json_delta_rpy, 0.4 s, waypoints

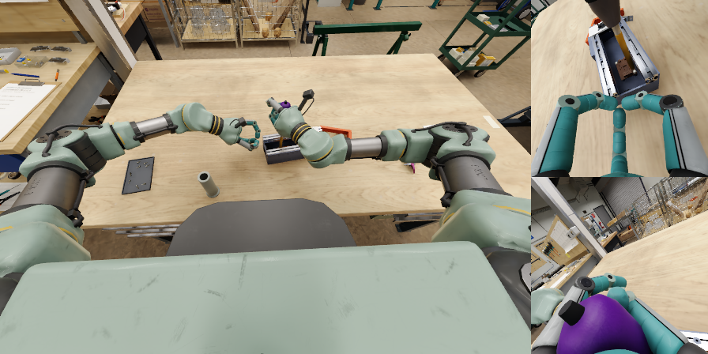R 576 -39 199, 86 50 -4, 19 -40 -90, 11, tips 0 3 136, -13 -8 57, 19 -13 85. L 537 3 69, 10 -81 -58, -98 -17 7, 8, tips 0 12 133, 10 -6 133, -10 -6 132. Base. Camera 92 -3 579, 49 -2 -87, -5 -100 0

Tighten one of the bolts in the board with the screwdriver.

{"right": {"position": {"x": 2.2, "y": -3.1, "z": 4.5}, "rotation": {"roll": -0.2, "pitch": 0.3, "yaw": 0.0}, "grip": 0.00, "thumb": {"thumb_x": 0.0, "thumb_y": 2.6, "thumb_z": -1.3}, "index": {"index_x": 28.0, "index_y": 21.0, "index_z": -36.0}, "middle": {"middle_x": -39.8, "middle_y": 13.2, "middle_z": -63.3}}, "left": {"position": {"x": 0.0, "y": -0.2, "z": -0.1}, "thumb": {"thumb_x": 0.0, "thumb_y": -0.7, "thumb_z": 0.0}, "index": {"index_x": 0.2, "index_y": 0.6, "index_z": -0.1}, "middle": {"middle_x": -0.1, "middle_y": -0.1, "middle_z": 0.0}}, "base": {"forward": 0.1, "left": -0.2, "turn_left": 0.0}}
